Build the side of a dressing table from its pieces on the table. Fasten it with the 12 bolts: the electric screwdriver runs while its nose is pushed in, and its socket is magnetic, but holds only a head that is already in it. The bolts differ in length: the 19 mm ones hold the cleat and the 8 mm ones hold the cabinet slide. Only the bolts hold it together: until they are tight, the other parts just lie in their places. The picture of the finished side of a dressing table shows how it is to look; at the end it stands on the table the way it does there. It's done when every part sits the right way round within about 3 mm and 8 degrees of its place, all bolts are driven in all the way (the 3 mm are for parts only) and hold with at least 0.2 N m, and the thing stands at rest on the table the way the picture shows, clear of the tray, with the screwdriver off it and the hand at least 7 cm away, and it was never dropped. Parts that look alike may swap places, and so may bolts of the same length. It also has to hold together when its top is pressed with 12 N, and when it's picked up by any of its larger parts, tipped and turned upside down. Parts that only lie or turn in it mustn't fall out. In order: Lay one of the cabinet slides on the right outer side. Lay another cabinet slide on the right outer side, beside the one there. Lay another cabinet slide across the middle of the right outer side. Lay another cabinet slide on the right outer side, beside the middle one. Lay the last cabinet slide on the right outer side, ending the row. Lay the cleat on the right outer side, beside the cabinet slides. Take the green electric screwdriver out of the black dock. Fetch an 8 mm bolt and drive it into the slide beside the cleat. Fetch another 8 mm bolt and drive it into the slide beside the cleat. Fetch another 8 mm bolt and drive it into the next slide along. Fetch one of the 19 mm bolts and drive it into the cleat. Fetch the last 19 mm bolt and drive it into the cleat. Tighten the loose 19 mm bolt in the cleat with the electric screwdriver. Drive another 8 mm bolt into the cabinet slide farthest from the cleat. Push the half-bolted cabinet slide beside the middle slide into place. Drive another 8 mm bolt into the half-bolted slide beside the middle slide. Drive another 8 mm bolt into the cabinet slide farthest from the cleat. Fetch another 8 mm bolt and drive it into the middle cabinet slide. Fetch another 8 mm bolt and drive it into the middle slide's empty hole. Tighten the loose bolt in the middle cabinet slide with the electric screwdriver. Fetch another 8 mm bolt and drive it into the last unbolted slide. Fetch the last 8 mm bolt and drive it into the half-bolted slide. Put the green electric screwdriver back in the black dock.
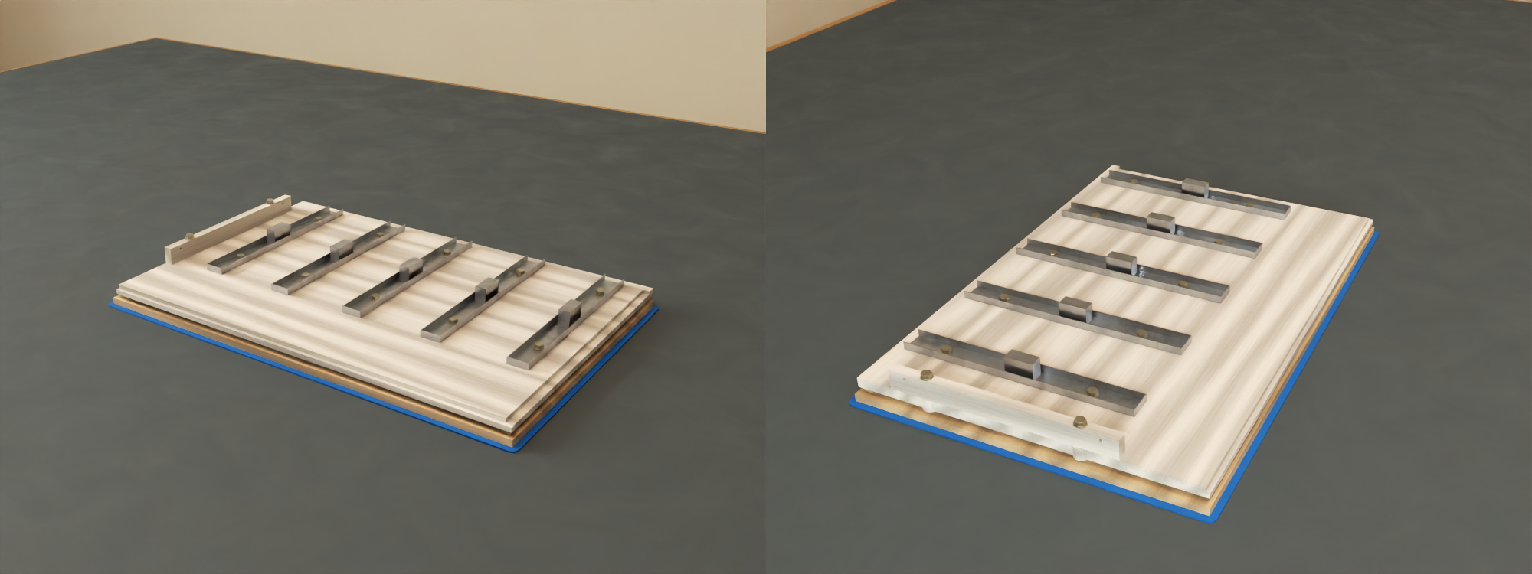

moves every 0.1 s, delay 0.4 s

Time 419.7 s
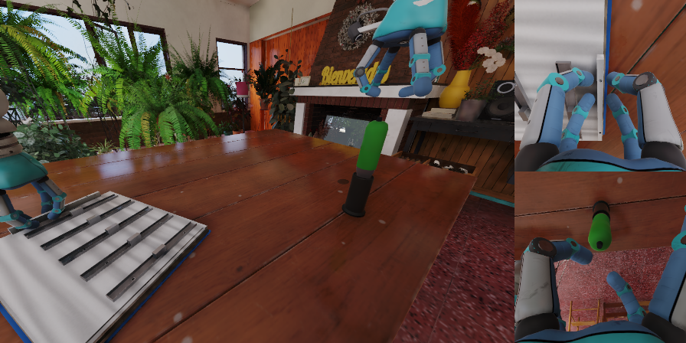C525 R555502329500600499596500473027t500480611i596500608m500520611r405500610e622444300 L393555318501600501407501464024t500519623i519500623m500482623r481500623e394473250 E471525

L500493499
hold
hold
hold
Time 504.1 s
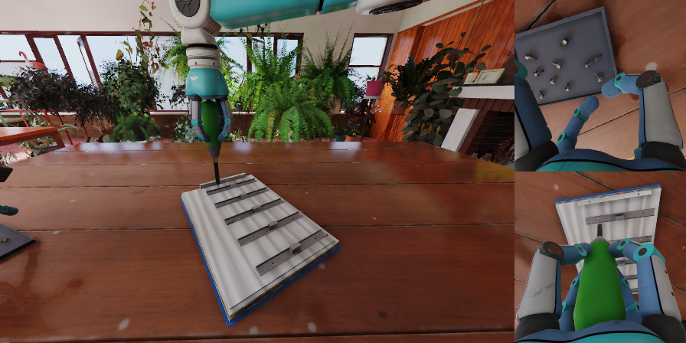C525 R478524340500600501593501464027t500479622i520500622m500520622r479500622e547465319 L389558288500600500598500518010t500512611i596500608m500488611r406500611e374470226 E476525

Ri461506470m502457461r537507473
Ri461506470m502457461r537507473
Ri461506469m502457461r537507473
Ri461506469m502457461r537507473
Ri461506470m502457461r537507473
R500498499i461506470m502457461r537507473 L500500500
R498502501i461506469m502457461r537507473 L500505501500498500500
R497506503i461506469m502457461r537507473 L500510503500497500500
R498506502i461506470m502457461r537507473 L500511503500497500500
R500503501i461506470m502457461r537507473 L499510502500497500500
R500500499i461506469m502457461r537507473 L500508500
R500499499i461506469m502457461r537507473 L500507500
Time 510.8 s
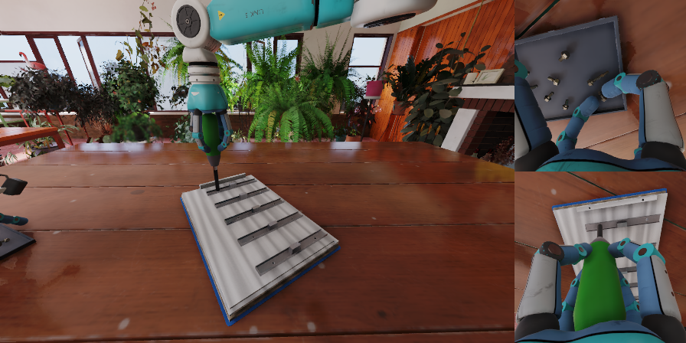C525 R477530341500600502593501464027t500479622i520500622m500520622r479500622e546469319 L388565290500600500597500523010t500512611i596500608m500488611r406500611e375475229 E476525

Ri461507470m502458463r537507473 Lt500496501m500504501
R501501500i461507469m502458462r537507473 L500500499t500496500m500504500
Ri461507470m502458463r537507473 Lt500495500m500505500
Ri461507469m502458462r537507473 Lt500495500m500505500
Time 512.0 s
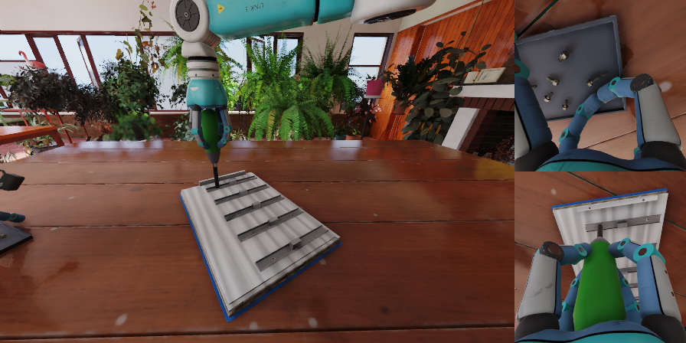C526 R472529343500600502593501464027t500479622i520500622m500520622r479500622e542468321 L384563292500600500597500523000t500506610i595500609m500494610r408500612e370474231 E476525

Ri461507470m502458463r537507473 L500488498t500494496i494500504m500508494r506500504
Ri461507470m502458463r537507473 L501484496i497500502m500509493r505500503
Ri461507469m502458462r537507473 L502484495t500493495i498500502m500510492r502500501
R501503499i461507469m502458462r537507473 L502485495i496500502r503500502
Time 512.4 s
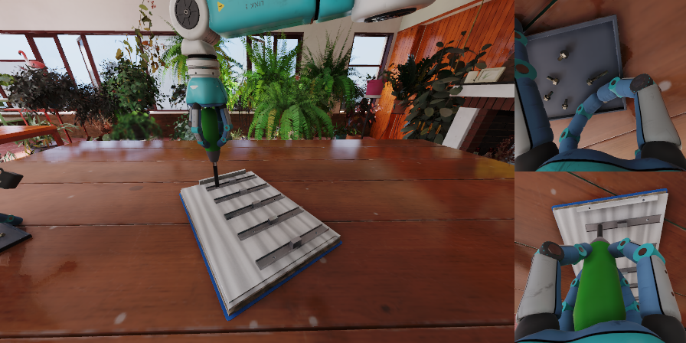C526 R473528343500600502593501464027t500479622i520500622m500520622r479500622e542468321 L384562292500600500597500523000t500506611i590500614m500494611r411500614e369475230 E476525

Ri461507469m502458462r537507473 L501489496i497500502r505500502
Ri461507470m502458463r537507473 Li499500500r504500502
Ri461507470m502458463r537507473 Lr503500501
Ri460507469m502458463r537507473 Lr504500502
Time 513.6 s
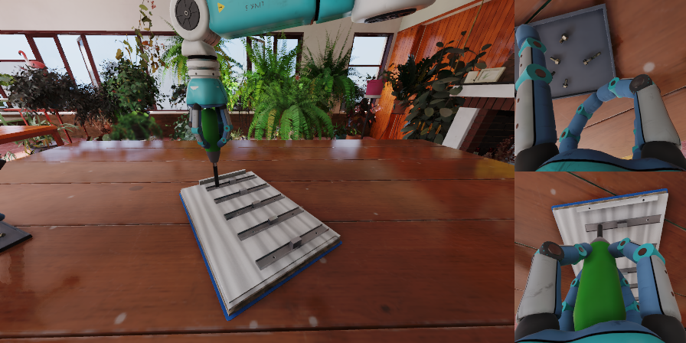C526 R473528343500600502593501464027t500479622i520500622m500520622r479500622e542468321 L384555290500600500597500523000t500505611i580500620m500494611r424500622e368470227 E476525

Ri460507469m502458463r537507473
Ri460507469m502458463r537507473
Ri460507469m502458462r537507473
Ri460507469m502458462r537507473
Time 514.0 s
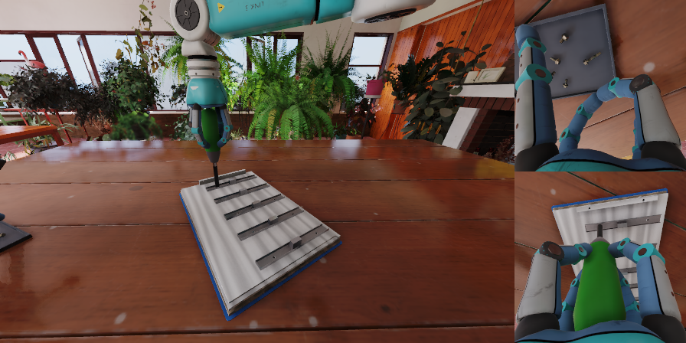C526 R473528343500600502593501464027t500479622i520500622m500520622r479500622e542468321 L384555290500600500597500523000t500505611i580500620m500494611r424500622e368470227 E476525

Ri460507469m502458463r537507473
Ri460507469m502458463r537507473
Ri460507469m502458463r537507473
Ri460507469m502458463r537507473
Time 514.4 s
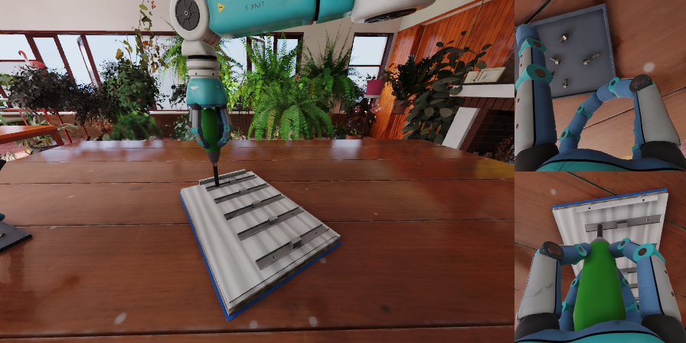C526 R473528343500600502593501464027t500479622i520500622m500520622r479500622e542468321 L384555290500600500597500523000t500505611i580500620m500494611r424500622e368470227 E476525

Ri460507469m502458463r537507473
Ri460507469m502458463r537507473
Ri460507469m502458463r537507473
Ri460507469m502458463r537507473 Lm500511491
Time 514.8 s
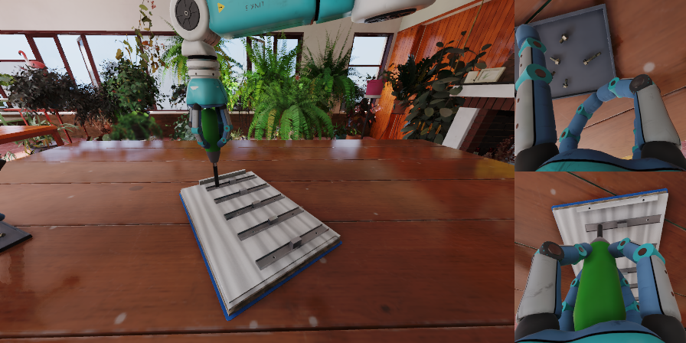C526 R473528343500600502593501464027t500479622i520500622m500520622r479500622e542468321 L384555290500600500597500523000t500505611i580500620m500494611r424500622e368470227 E476525

Ri460507469m502458463r537507473
Ri460507469m502458463r537507473
Ri460507469m502458463r537507473
Ri460507469m502458463r537507473
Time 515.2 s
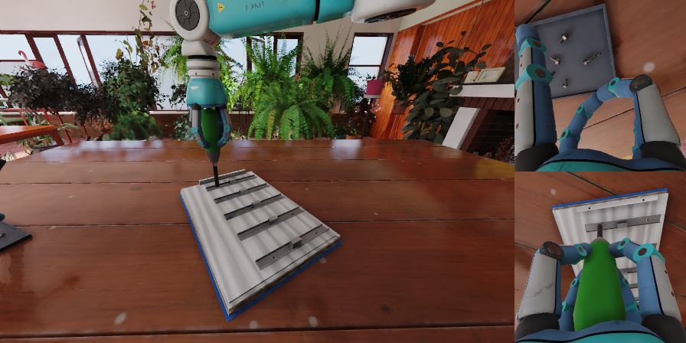C526 R473528343500600502593501464027t500479622i520500622m500520622r479500622e542468321 L384555290500600500597500523000t500505611i580500620m500494611r424500622e368470227 E476525

Ri460507469m502458463r537507473
Ri460507469m502458463r537507473
Ri460507469m502458463r537507473
Ri460507469m502458463r537507473
Ri460507469m502458463r537507473
Ri460507469m502458463r537507473
Ri460507469m502458463r537507473
Ri460507469m502458463r537507473
Ri460507469m502458463r537507473
Ri460507469m502458463r537507473
Ri460507469m502458463r537507473
Ri460507469m502458463r537507473
Ri460507469m502458463r537507473
Ri460507469m502458463r537507473
Ri460507469m502458463r537507473
Ri460507469m502458463r537507473
Ri460507469m502458463r537507473
Ri460507469m502458463r537507473
Ri460507469m502458463r537508473
R501500500i460507469m502458463r537508473 L500493499
R501496500i460507469m502458463r537508473 L501484499
R501493499i460507469m502458463r537508473 L503476500501499499500
R500490499i460507469m502457462r537508473 L506473500501497497500
R500480499i460507469m502457461r537508473 L511476501502493493500
R501470499i460507469m502457462r537508473 L516483501504489489500
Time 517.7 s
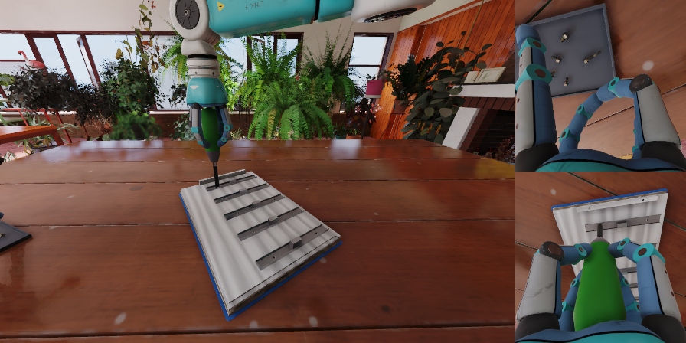C526 R473528343500600502593501464027t500479622i520500622m500520622r479500622e542468321 L384553290500600500597500523000t500505611i580500620m500494611r424500622e368469226 E476525

R500465495i460507469m502458463r537508473 L520489501505486486500
R498462487i460507469m502458463r537508473 L522492502504485484500
R496461477i460507469m502457462r537508473 L524492503503485483500
R495464467i460507469m502457462r537508473 L524491503502485483500
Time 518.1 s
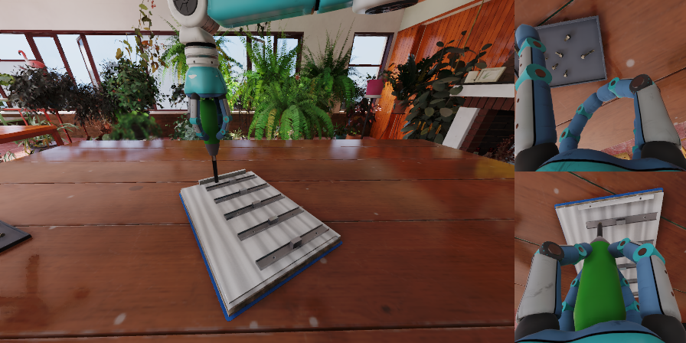C526 R473522343500600501593501464027t500479622i520500622m500520622r479500622e542466320 L388543290507600503595492531000t500505611i580500620m500494611r424500622e367465223 E476525

R494466461i460507469m502458462r537508473 L523492502502485482500
R494467460i460507469m502458462r537508473 L523492502501486482500t500494495e497505493
R493468460i460507469m502457462r537508473 L524493502500487482500
R493468459i460507469m502457462r537508473 L525493502499487482500
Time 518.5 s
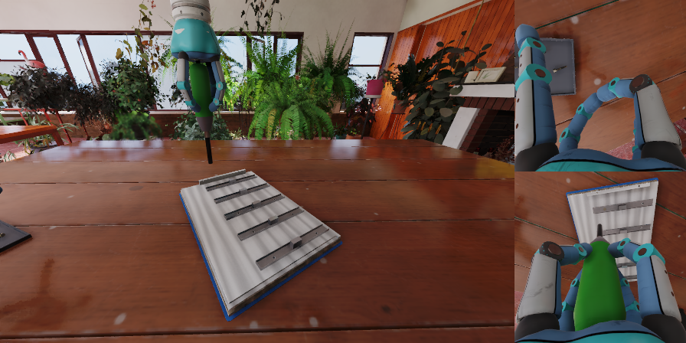C526 R471507336500600502593501464027t500479622i520500622m500520622r479500622e542458319 L399539292529595512581469550000t500505611i580500620m500494611r424500622e365466219 E476525

R495471463i460507469m502457462r537508473 L524494501498487481500
R495473468i460507469m502458462r537508473 L523492502498488481500
R496479474i460507469m502457462r537508473 L523493502497489481500
R497485481i460507469m502457462r537508473 L523493502497489480500
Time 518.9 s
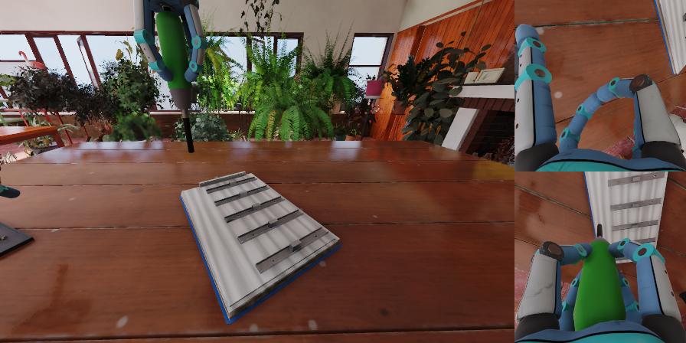C525 R473495317500600502593501464027t500479622i520500622m500520622r479500622e545449315 L414538291550584521557449565000t500505611i581500620m500494611r424500622e368470214 E476525

R499490488i460507469m502457462r537508473 L523493503496490480500
Ri460507469m502457462r537508473 L524493502495491480500
Ri460507469m502457462r537508473 L525492502495492480500
Ri460507469m502457462r537508473 L524493502495493480500
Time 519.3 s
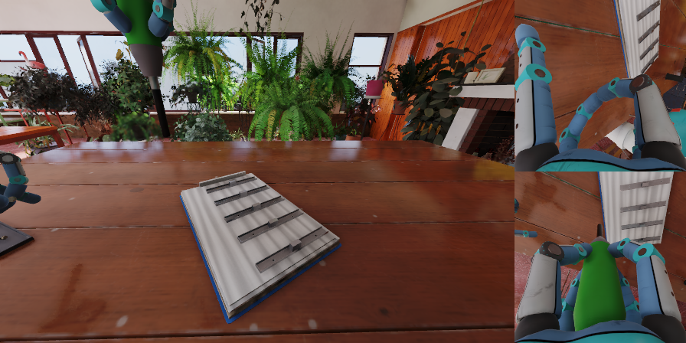C525 R470485304500600502593501464027t500479622i520500622m500520622r479500622e542443311 L425534293568567529527440575000t500505611i581500620m500494611r424500622e367476212 E476525

R500497499i460507469m502457462r537508473 L524493502494493479500
Ri460507469m502457462r537508473 L523493503494494479500
Ri460507469m502457462r537508473 L524494503493495479500
Ri460507469m502457462r537508473 L525494502493496479500
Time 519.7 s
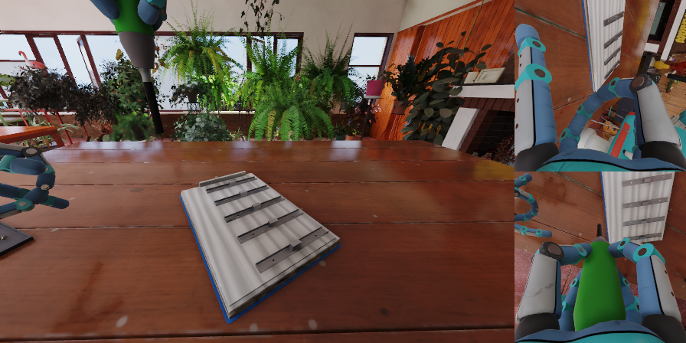C525 R470483302500600502593501464027t500479622i520500622m500520622r479500622e541441310 L435531294581547535499442582000t500505611i581500620m500494611r424500622e367484211 E476525

Ri460507469m502457462r537508473 L524494502493497480500e509527504
Ri460507469m502457462r537508473 L523494502493498480500
Ri460507469m502457462r537508473 L522494503494499483500
Ri460507469m502457462r537508473 L521494504496500488500
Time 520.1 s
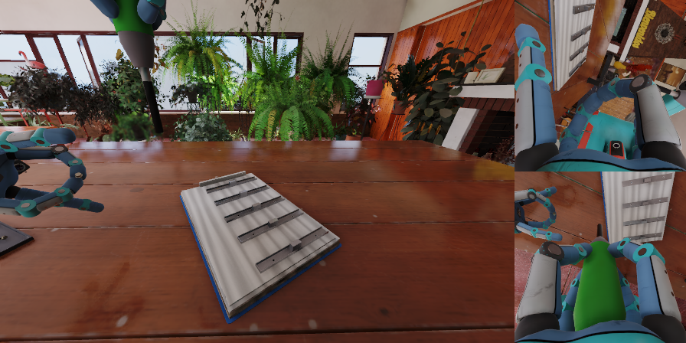C525 R470483302500600501593501464027t500479622i520500622m500520622r479500622e541441310 L446528296589523539474456586000t500505611i581500620m500494611r424500622e370496211 E476525

Ri460507469m502457462r537508473 L522495507498500493500
Ri460507469m502457462r537508473 L524497509
Ri460507469m502457462r537508473 L523497509
Ri460507469m502457462r537508473 L520497507
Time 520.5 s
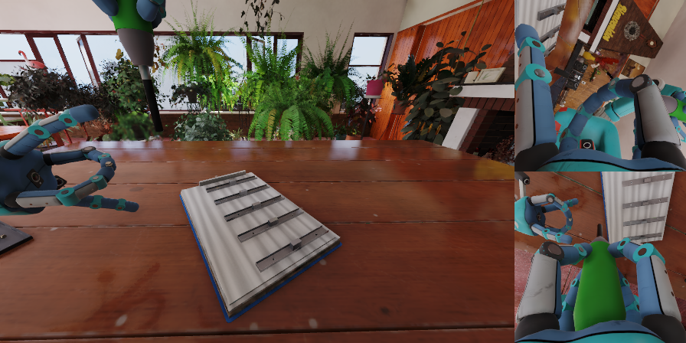C525 R470483302500600502593501464027t500479622i520500622m500520622r479500622e541441310 L456525298592502539462473589000t500505611i581500620m500494611r424500622e374507213 E476525

Ri460507469m502457462r537508473 L513498504
Ri460507469m502457462r537508473 L505499501
Ri460507469m502457462r537508473
Ri460507468m502457462r537508472
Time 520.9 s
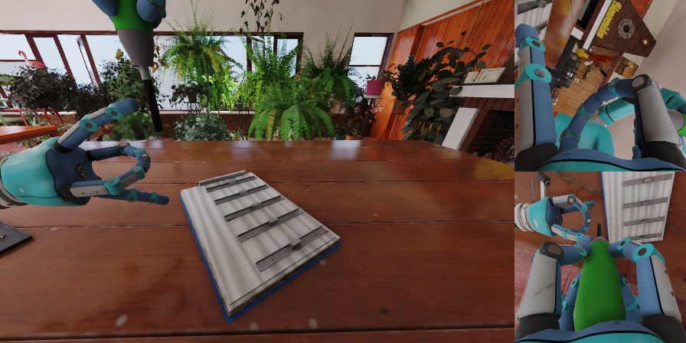C525 R470483302500600501593501464027t500479622i520500622m500520622r479500622e541441310 L466524302592498539461476589000t500505611i581500620m500494611r424500622e379512219 E476525

Ri460507468m502457462r537508472
Ri460507469m502458462r537508473
Ri460507469m502458462r537508473
Ri460507469m502457462r537508473 L501498499
Ri460507469m502457462r537508473
Ri460507469m502457462r537508473
Rt500529479i460507468m502458462r537508472
Ri460507468m502458462r537508472
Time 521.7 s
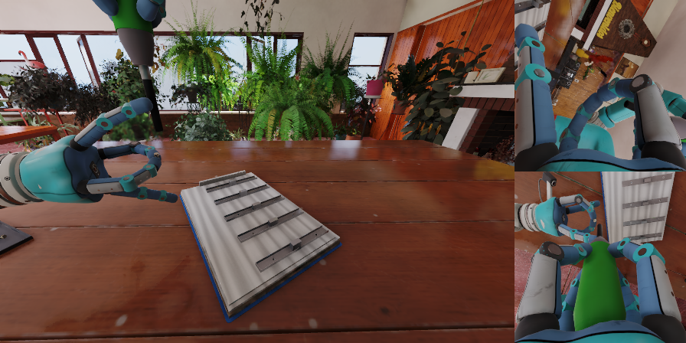C525 R470483302500600501593501464027t500479622i520500622m500520622r479500622e541441310 L468524303592499540461476589000t500505611i581500620m500494611r424500622e381512221 E476525

Ri460507469m502457462r537508473
Ri460507468m502457461r537508472
Ri460507468m502457461r537508472
Ri460507468m502458462r537508472
Ri460507468m502458462r537508472
Ri460507468m502457462r537508472
Ri460507469m502457462r537508473
Ri460507469m502457462r537508473
Ri460507468m502458462r537508472
Ri460507468m502458462r537508472
Ri460507468m502458462r537508472
Ri460507468m502457462r537508472
Ri460507468m502457462r537508472
Ri460507468m502458462r537508472
Ri460507468m502458462r537508472
Ri460507468m502458462r537508472
Ri460507468m502457462r537508472
Ri460507468m502457462r537508472
Ri460507468m502458462r537508472
Ri460507468m502458462r537508472
Ri460507468m502458462r537508472
Ri460507468m502457462r537508472
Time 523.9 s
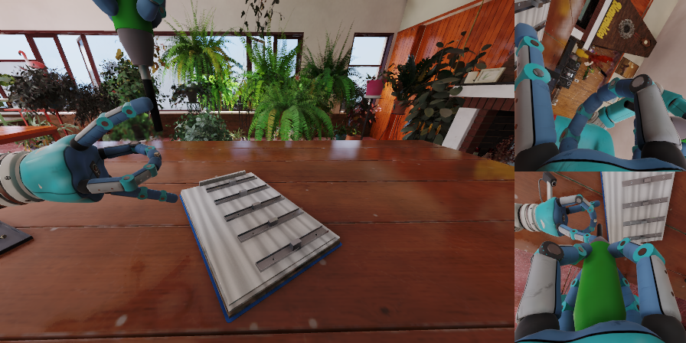C525 R470483302500600501593501464027t500479622i520500622m500520622r479500622e541441310 L468524303592499539461476589000t500505611i582500620m500494611r424500622e381512221 E476525

Ri460507468m502457462r537508472
Ri460507468m502458462r537508472
Ri460507468m502458462r537508472
Ri460507468m502458462r537508472
Ri460507468m502457462r537508472
Ri460507468m502457462r537508472
Ri460507468m502458462r537508472
R501497499500502500500i460507468m502458462r537508472 L500497499
R501498499500507500500i460507468m502458462r537508472 L500493499
R500498499500513500500i460507468m502457462r537508472 L500489499
R500498499500518500500i460507468m502457462r537508472 L501489499
R500497499500518500500i460507468m502458462r537508472 L501491499
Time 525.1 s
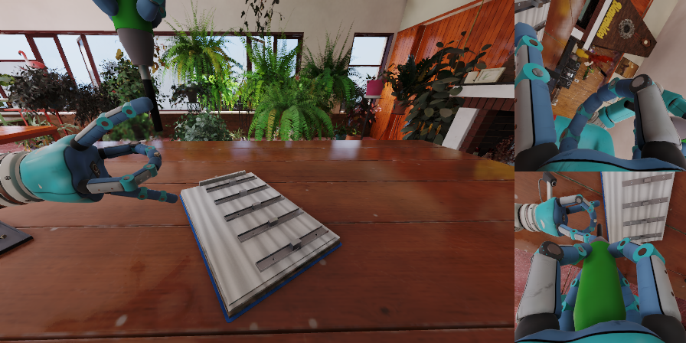C525 R470483302500600501593501464027t500479622i520500622m500520622r479500622e541441310 L468524303592499539461476589000t500505611i582500619m500494611r424500622e381512221 E476525

R500497499500514500500i460507468m502458462r537508472 L500494499
R500498498500510500500i460507468m502458462r537508472 L500497499
Ri460507468m502457462r537508472
Ri460507468m502457462r537508473
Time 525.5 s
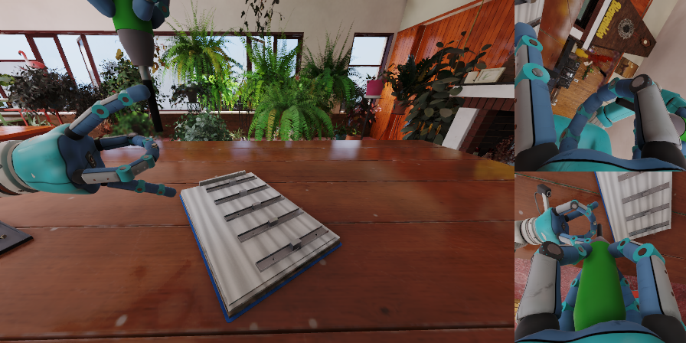C525 R470483302500600501584500445027t500479622i520500622m500520622r479500622e541440310 L468521303592499540461476589000t500505611i582500619m500494611r424500622e380510222 E476525

R501497499i460507468m502458462r537508472
Ri460507468m502458462r537508472
Ri460507468m502458462r537508472
Ri460507468m502457462r537508473
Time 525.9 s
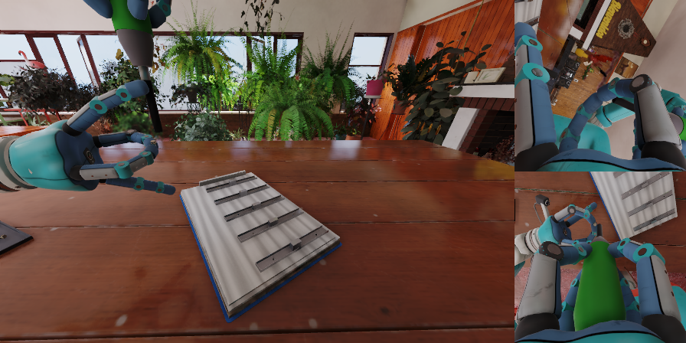C525 R470483302501600501576500436027t500479622i520500622m500520622r479500622e541440309 L468520303592499540461476589000t500505611i583500619m500494611r424500622e379509222 E476525

Ri460507468m502457462r537508473
Ri460507468m502458462r537508472
Ri460507468m502458463r537508473
Ri460507468m502458463r537508473
Ri460507468m502457462r537508473
Ri460507468m502457462r537508473
Ri460507468m502457462r537508472
Ri460507468m502458463r537508473
Ri460507468m502458463r537508473
Ri460507468m502457462r537508473
Ri460507468m502457462r537508473
Ri460507468m502458462r537508472
Ri460507468m502458463r537508473
Ri460507468m502458463r537508473
Ri460507468m502457462r537508472
Ri460507468m502457462r537508473
Ri460507468m502458462r537508472
Ri460507468m502458463r537508473
Ri460507468m502458463r537508473
Ri460507468m502457462r537508472
Ri460507468m502457462r537508472
Ri460507468m502458462r537508472
Ri460507468m502458463r537508473
Ri460507468m502458463r537508473
Ri460507468m502457462r537508472
Ri460507468m502457462r537508472
Ri460507468m502458462r537508472
Ri460507468m502458463r537508473
Ri460507468m502458463r537508473
Ri460507468m502457462r537508472
Rt500529480i460507468m502457462r537508472
Ri460507468m502458462r537508472
Ri460507468m502458463r537508473
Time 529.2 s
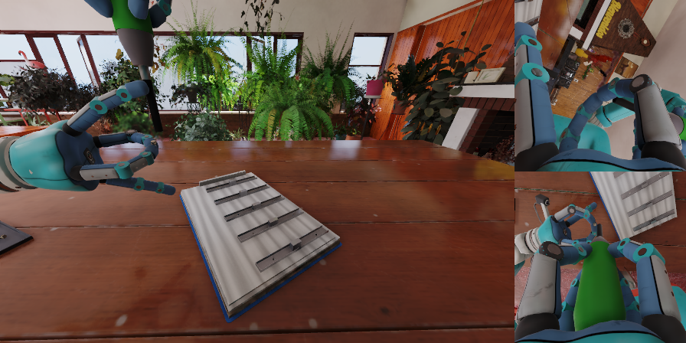C525 R470483302501600501577500436027t500479622i520500622m500520622r479500622e541439309 L468520303592499539461476589000t500505611i583500619m500494611r424500622e379509222 E476525

Ri460507468m502458463r537508473
Ri460507468m502457462r537508472
Ri460507468m502457462r537508472 L502497499
Ri460507468m502458462r537508472 L505495500
Ri460507468m502458463r537508473 L506493501
Ri460507468m502458463r537508473 L506493500
Ri460507467m502457462r537508472 L504493500
Ri460507467m502457462r537508472 L502493500
Ri460507467m502458462r537508472
Ri460507468m502458463r537508472 L500497499
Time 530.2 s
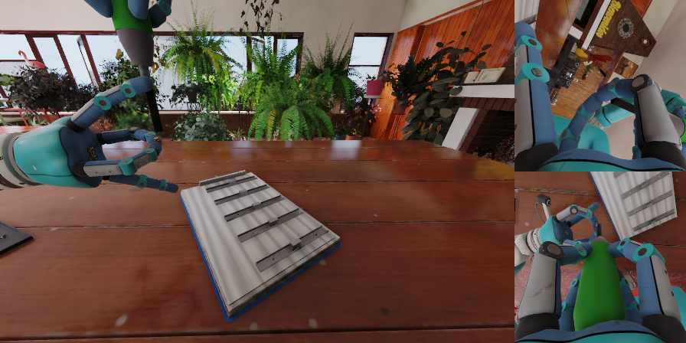C525 R470483302501600501577500436027t500479622i520500622m500520622r479500622e541439309 L470519303592499539461476589000t500505611i583500619m500494611r424500622e380509223 E476525

Ri460507467m502458462r537508472 L500497499
Ri460507467m502457462r537508472 L500497500
Ri460507467m502457462r537508472
Ri460507467m502457462r537508472 L501497499
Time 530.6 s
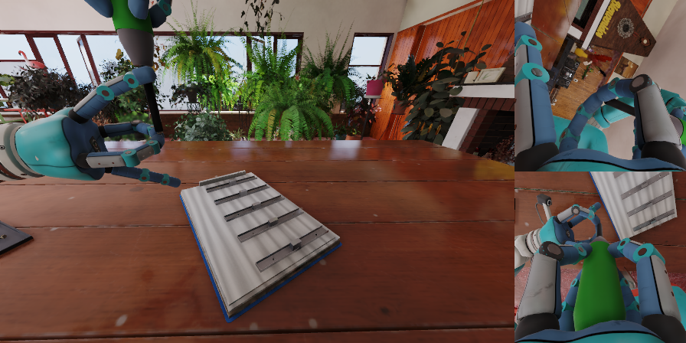C525 R470483302501600501577500436027t500479622i520500622m500520622r479500622e541439309 L471517303592499539461476589000t500505611i583500619m500494611r424500622e380508224 E476525

Ri460507468m502458463r537508472 Lt500494496
Ri460507467m502458463r537508472
Ri460507467m502458462r537508472
Ri460507467m502458462r537508472
